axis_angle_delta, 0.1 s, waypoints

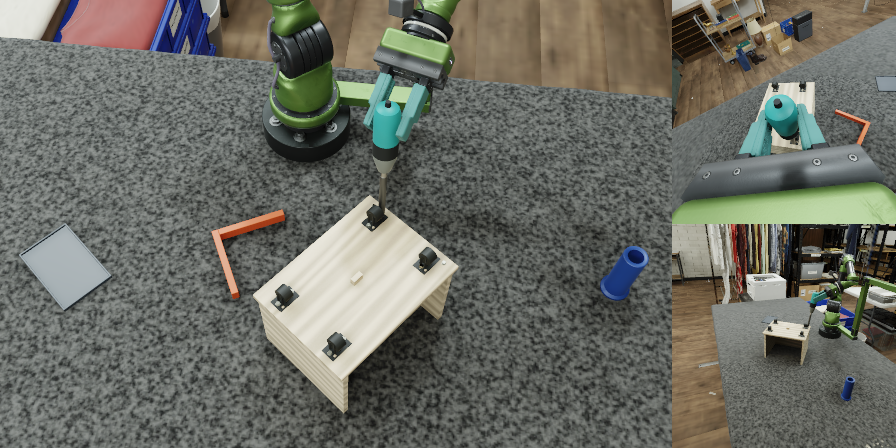R 263 168 349, 84 -27 -47, -34 -94 -7, 37. Camera 894 192 1108, -52 -8 -85, -13 99 -1

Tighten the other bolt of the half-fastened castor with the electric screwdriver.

position: 0.0 0.0 -0.2; rotation: -0.08 0.97 -0.24 0.3; gripper: 2.7
